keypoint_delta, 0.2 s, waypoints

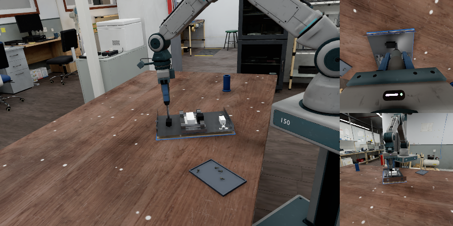R -42 365 1009, 4 100 -3, -2 3 100, 34. Base. Camera 497, -3 40 92, 100 7 0

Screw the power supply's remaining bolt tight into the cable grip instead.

R508499493494502543491498475 B500500500
